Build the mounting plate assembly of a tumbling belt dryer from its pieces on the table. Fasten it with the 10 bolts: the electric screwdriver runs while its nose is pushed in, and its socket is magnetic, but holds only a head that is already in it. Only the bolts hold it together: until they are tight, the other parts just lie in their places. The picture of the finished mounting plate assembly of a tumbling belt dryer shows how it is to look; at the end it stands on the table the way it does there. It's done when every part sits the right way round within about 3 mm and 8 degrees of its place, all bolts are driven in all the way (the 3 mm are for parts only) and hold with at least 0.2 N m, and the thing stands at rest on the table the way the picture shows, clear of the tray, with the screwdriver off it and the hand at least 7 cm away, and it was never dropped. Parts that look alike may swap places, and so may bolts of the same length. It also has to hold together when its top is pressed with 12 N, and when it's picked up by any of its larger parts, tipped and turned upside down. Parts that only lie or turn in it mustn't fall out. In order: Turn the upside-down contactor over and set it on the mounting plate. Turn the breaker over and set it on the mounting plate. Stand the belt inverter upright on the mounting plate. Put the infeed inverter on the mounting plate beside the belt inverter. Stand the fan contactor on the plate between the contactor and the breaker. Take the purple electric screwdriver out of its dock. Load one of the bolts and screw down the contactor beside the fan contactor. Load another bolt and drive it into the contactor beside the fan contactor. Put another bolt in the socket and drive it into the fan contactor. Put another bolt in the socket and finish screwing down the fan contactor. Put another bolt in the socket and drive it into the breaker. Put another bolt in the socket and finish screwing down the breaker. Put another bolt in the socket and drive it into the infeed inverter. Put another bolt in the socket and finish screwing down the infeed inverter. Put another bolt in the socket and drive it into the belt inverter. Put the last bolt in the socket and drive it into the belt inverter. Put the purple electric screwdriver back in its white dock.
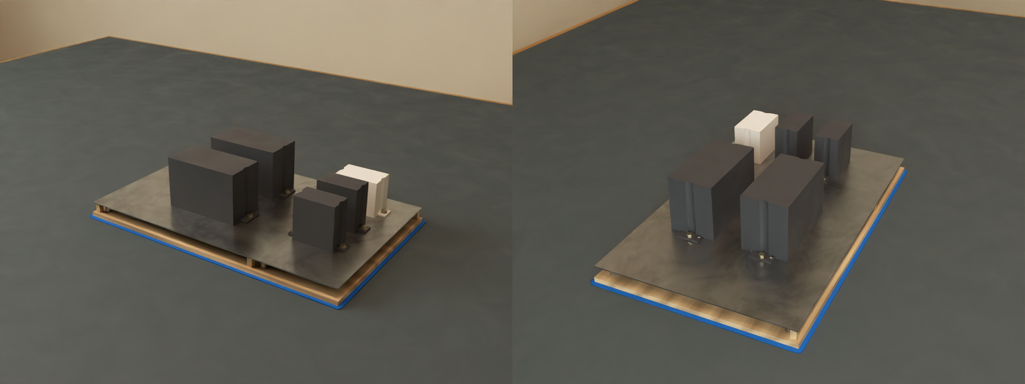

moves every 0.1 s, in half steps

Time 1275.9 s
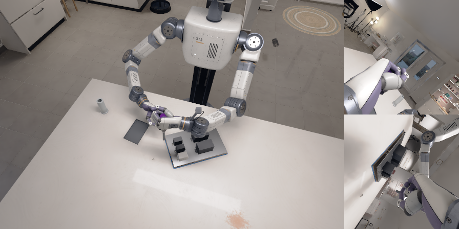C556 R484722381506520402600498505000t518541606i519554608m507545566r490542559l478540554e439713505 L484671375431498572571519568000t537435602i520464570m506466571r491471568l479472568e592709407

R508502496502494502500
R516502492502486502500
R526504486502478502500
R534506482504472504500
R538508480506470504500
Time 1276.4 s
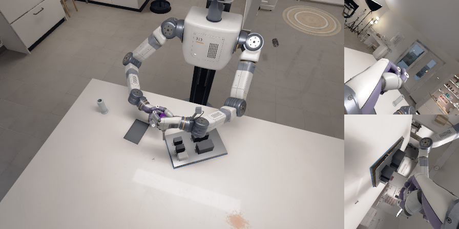C556 R489723379519523404598500519000t518541606i519554608m507545566r490542559l478540554e441714498 L484671375431498572571519568000t537435602i520464570m506466571r491471568l479472568e592709407

R540506479506468504500
R542504481504466504500
R538502482504468504500
R534504484504474504500
R524502488504482504500e507490458
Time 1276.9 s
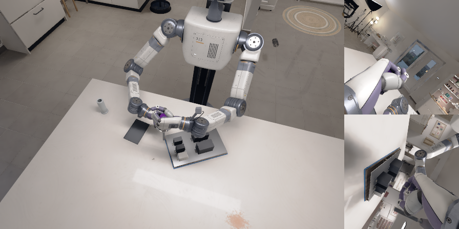C556 R500724374543527414589502545000t518541606i519554608m507545566r490542559l478540554e445714483 L484672375431498572571519568000t537435602i520464570m506466571r491471568l479472568e592709407

R518502492502488502500
R508500496500492502500
hold
R500498500500500500500t500503498 Lr498487481
hold
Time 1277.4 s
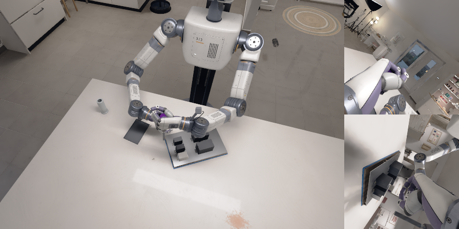C556 R503725373548528417586503550000t518541606i519554608m507545566r490542559l478540554e445713479 L484672375431498572571519568000t537435602i520464570m506466571r491471568l479472568e592709407

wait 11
Lt497497499
hold
hold
hold
hold
R498502498
R496504494
R494506486
R490506480500500498500
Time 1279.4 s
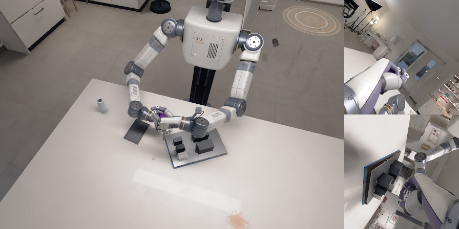C556 R502725372547528417586503550000t518542606i519554608m507545566r490542559l478540554e446714478 L484671375431498572571519568000t536435602i520464570m506466571r491471568l479472568e592709407

R488508476500502498500 Lt498496498m499492485
R488508476
R488506476
R486504476500502498500
R486502474
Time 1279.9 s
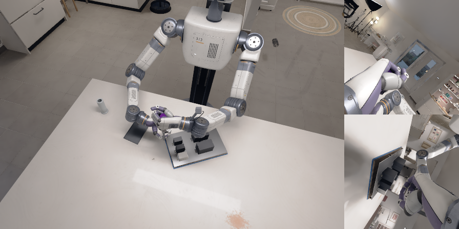C556 R499727365547527416587502549000t518542606i519554608m507545566r490542559l478540554e449713473 L484671375431498572571519568000t536435602i520464570m505466571r491471568l479472568e592709407

R488500476
R492496482 Li501493486
R494496490 Lm500492485
R496496496
R498494500 Lt498496497
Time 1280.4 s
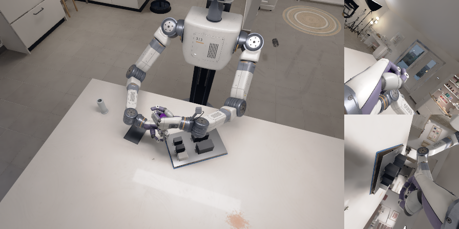C556 R496727361547527416587501549000t518542606i519554608m507545566r490542559l478540554e450712469 L484671375431498572571519568000t536435602i520464570m505466571r491471568l479472568e592709407

hold
hold
R500498500
R500496502
hold
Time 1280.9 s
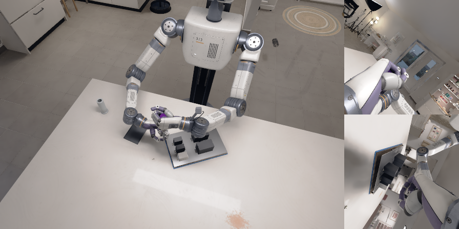C556 R496726362547527416587501549000t518542606i519554608m507545566r490542559l478540554e450712469 L484672375431498572571519568000t536434601i520464570m505466571r491471568l479472568e592709407

R498498500
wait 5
Lt497496499
hold
hold
Rt501504497i501497498
Rt501506496i501495497m500500499r500500499l500500499
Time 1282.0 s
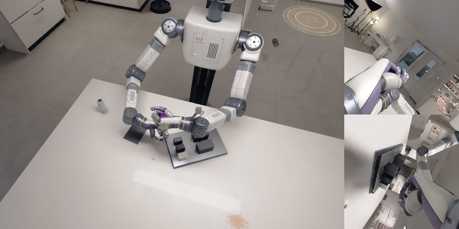C556 R496725361547527416587501549000t518542606i519554608m507545566r490542559l478540554e450712469 L484671375431498572571519568000t536435603i520464570m505466571r491471568l479472568e592709407

R502498500m500500498r500501498l500501498
Rm500500497 Lm500492486
R500498500r500501498l500501498 Lt498496497
hold
hold
hold
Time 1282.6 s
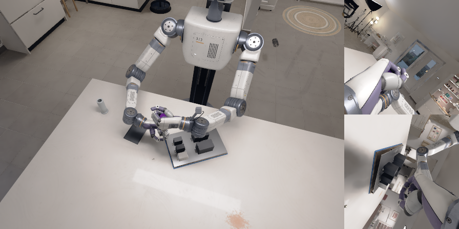C556 R496725361547527416587501549000t518542606i519554608m507544563r490543556l478542551e450712469 L484671375431498572571519568000t536435602i520464570m505466571r491471568l479472568e592709407

Ll498487479
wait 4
Li502493485
hold
hold
Lr499487481
R500498502
hold
R500498500
R502500500
hold
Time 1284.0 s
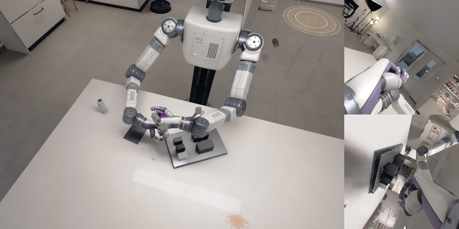C556 R496725361547527416587501549000t518542606i519554608m507544563r490543556l478542551e449712469 L484671375431498572571519568000t536435602i520464570m505466571r491471568l479472568e592709407

R500502500
R500502500
Li501493485
hold
R500500500
Lm500492485
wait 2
R500496500
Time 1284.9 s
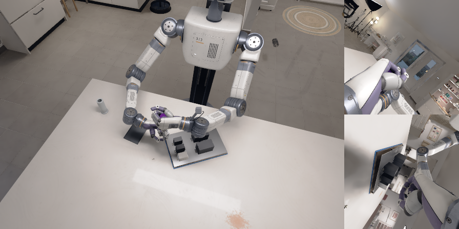C556 R496725361547527416587501549000t518542606i519554608m507544563r490543556l478542551e450712469 L484671375431498572571519568000t536435602i520464570m506466571r491471568l479472568e592709407

R500494502e494494502
R500494502 Lr498487481
R500496502
R500500502500500498500 Ll499487479
R500502500
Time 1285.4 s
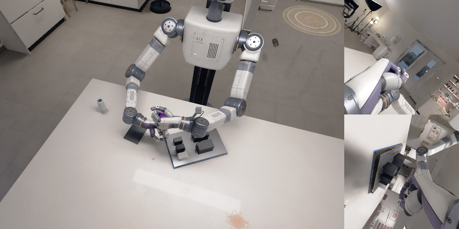C556 R496725362547527416587501549000t518542606i519554608m507544563r490543556l478542551e449711469 L484671375431498572571519568000t536435602i520464570m506466571r491471568l479472568e592709407

R502504500
hold
hold
hold
Ll498487479
hold
hold
hold
hold
Lt498497499
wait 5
Lt498496498
hold
hold
Li501493486
Lt498496497
hold
hold
Rt501505497i501496498
Rt500502499i500499499
Rt500499500i500501500
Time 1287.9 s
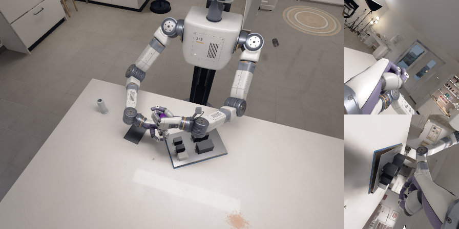C556 R496725361547527416587501549000t518542606i519554608m507544563r490543556l478542551e449712469 L484672375431498572571519568000t536435601i520464570m506466571r491471568l479472568e592709407

R500500500t500496500i499503500
Rt500494500i499505500
Rt500492501i499506500m500499505r500499502l501498502
Rm500500506r500498506l501497503
Rm499500506r500499505l501498506
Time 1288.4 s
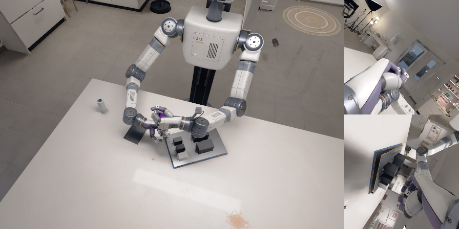C556 R496725361547527416587501549004t518533606i518561608m507544568r490541560l479539554e449712469 L484671375431498572571519568000t536435601i520464570m506466571r491471568l479472568e592709407

Ri500501500m499500506 Lt498497499
R500500500m500500502r500500502l500500503
Rt499500500m500500502r500500502l500500502
R500504500m500500502r500500502l500500502 L502492500
R500506502r500500502 L504486500
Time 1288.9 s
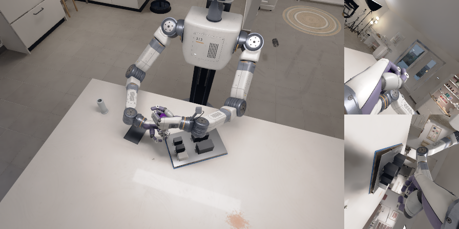C556 R496726361547527416587501549005t517533607i518562608m506543573r490541564l479539559e449712469 L484671375431498572571519568000t536435602i520464570m506466571r491471568l479472568e592709407

R498508506m500500502 L510480500
R496506508r500499501 L522480500
R494500512502504502500r500499501 L544488497m499492486
R494492514508508504500r500499501 L566502493500500498500
R496480508516514508500t500503499i500497499m500500499r500500499 L586512487e568516501
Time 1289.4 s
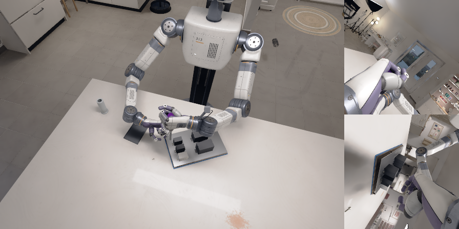C556 R495726364543531415589500545005t517533607i518562608m506543574r490540566l479539559e448712472 L494669374431498572571518568000t536435602i520464570m505466571r491471568l479472568e598710406

R500470496522518512500t501505498i501495498m500500497r500500497l501500497 L596518485t497496498
R506458484528524514500 L600522485500502498500
R510452474534530516500t500498501i500501501m500500501r500500502l500500501 L600526487500502496500m500492486r499487481
R512448470536534518500i499503502r500500502l500500502 L592530489
R514448470538534518500r500500502e487424442 L580536491
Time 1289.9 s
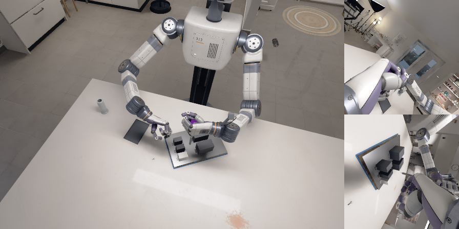C556 R496716358517558420597505523003t518534606i518560608m506543574r490540565l479539559e441701466 L519676370431499572571516568000t536435602i520464570m505466571r491471568l479472568e616715409

R514448468538534516500t500499500m500500501r500500501l500500501 L556546495
R516448466538534516500 L536554498
R514450466538534518500 L520558500
R512452466538534518500 L512552500
R512456468534530516500 L506542502i502493485
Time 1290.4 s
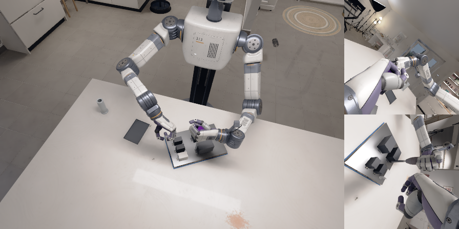C556 R498705351485581443599516498003t518533606i518560608m506543574r490540566l479539559e445682448 L526689370431499572571517568000t536435602i520464570m505466571r491471568l479472568e621720415

R510460472528526514500 L502534504t498496497
R506472482520518510500 L500522502
R504480490514512506500 L500512502
R502490496
hold
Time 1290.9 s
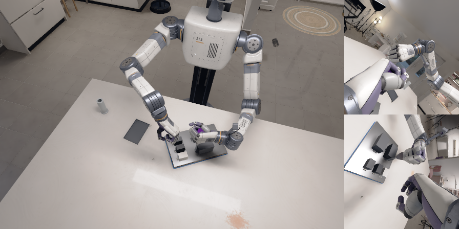C556 R499700347474587457597524489003t518533606i518560608m506543574r490540566l479539559e454672437 L526694370431499573571517568000t536434601i520464570m505466571r491471568l479472568e621721417

Lr498487481
hold
hold
Lt498497499
Lm500492486
hold
hold
Li501493486
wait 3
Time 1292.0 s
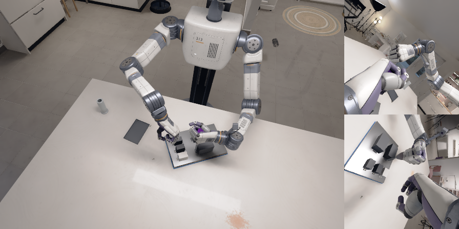C556 R499700347474587457597524489003t518533606i518560608m506543574r490540566l479539559e453672437 L526693370431499573571517568000t536435602i520464570m505466571r491471568l479472568e621721417

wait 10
Lt498496498
hold
hold
hold
hold
hold
hold
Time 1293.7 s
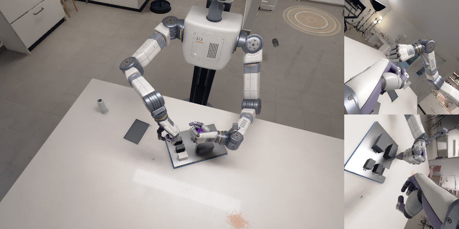C556 R499700347474587457597524489003t518533606i518560608m506543574r490540566l479539559e453672437 L526693370431499573571517568000t536435602i520464570m505466571r491471568l479472568e621721417

hold
hold
hold
hold
Li501493485
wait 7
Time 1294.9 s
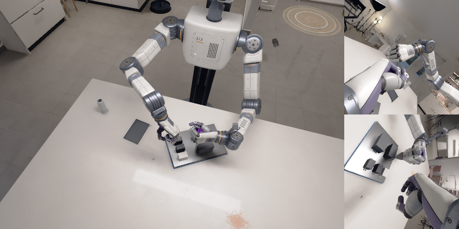C556 R499700347474587457597524489003t518533606i518560608m506543574r490540566l479539559e453672437 L526693370431499573571517568000t536435602i520464570m505466571r491471568l479472568e621721417

hold
Lr499487481
Lm500492485
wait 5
Lr498487481
Lt497496497
L502500502
L504502502
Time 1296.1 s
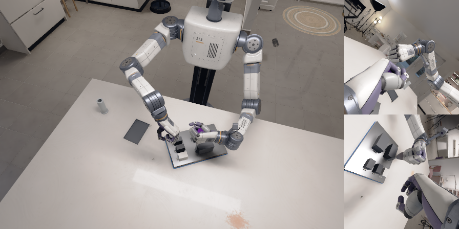C556 R499700347474587457597524489003t518533606i518560608m506543574r490540566l479539559e453672437 L527694370431499573571517568000t536434601i520464570m506466571r491471568l479472568e621721417

L506502502
L504502502
L502502502
L500504502t498497499
hold
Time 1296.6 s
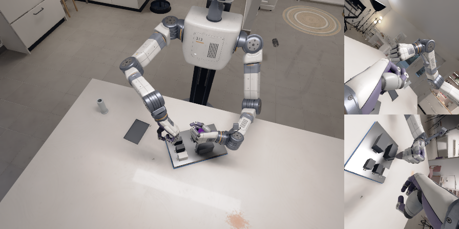C556 R499700347474587457597524489003t518533606i518560608m506543574r490540566l479539559e453672437 L527695370431499573571517568000t536434601i520464570m506466571r491471568l479472568e622722418

L500502500
L500502500
L500502500
L500502500
L498502500
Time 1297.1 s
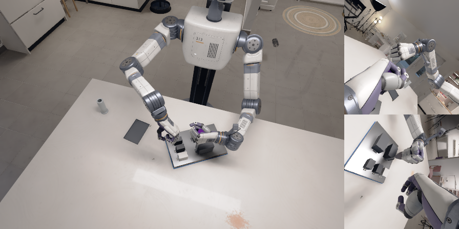C556 R499700347474587457597524489003t518533606i518560608m506543574r490540566l479539559e453672437 L527696370431499573571516568000t536435602i520464570m506466571r491471568l479472568e621722418

L496502500
L496502500
L498500502
L500500506
L504500506
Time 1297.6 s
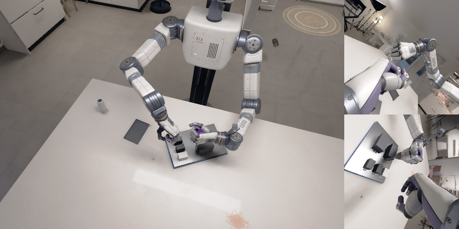C556 R499700348474587457597524489003t518533606i518560608m506543574r490540566l479539559e453672437 L527696371431499572571516568000t536435602i520464570m506466571r491471568l479472568e621722418

L506500504
L504498498i502493486m500492486
L502500496l499487480
L500500494
L498500496
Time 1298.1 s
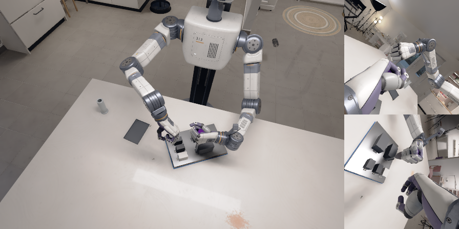C556 R499699348474587457597524489003t518533606i518560608m506543574r490540566l479539559e453672437 L528696371431499573571516568000t536435602i520464570m505466570r491471568l479472567e622722418

L496500500e504498496
hold
L500500504
L502500504
L502500502
